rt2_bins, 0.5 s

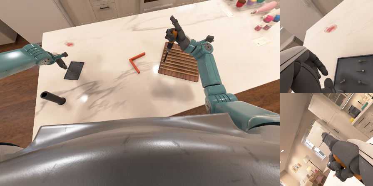R 536 -142 242, -28 95 16, 96 26 10, 0, tips 67 94 79, 22 40 69, 5 34 57. L 565 461 43, 0 0 -100, -83 -56 0, 2, tips 18 -34 106, 18 -59 108, 6 -43 74. Base. Head -4 68. Camera 136 -4 550, 37 -3 -93, -7 -100 0

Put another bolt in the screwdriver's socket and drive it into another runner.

0 127 127 123 128 128 128 255 128 128 128 128 128 128 128 128 128 128 128 128 128 128 128 248 128 128 128 128 128 128 128 128 128 128 128 128 128 128
